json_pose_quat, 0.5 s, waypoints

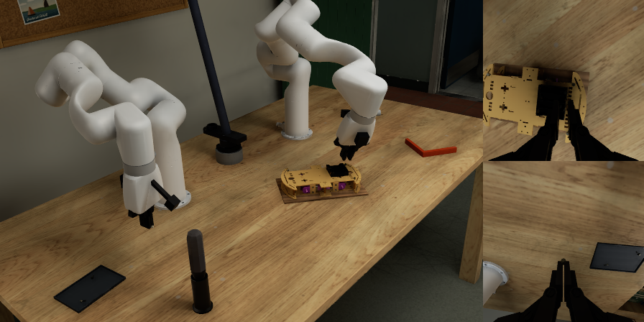R 273 -573 137, -10 3 -99, 19 -98 -5, 2. L 442 97 114, -37 11 -92, 57 82 -12, 13. Camera 1227 -1187 815, -63 64 -44, 73 68 -6
{"right": {"position": [0.273, -0.573, 0.137], "rotation": [0.021, -0.994, -0.099, 0.050], "gripper": 0.002}, "left": {"position": [0.442, 0.097, 0.114], "rotation": [0.195, -0.304, -0.932, 0.003], "gripper": 0.013}}

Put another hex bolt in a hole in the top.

{"right": {"position": [0.347, -0.392, 0.168], "rotation": [0.026, -0.972, -0.220, -0.080], "gripper": 0.000}, "left": {"position": [0.476, 0.056, 0.129], "rotation": [0.259, -0.086, -0.951, 0.143]}}
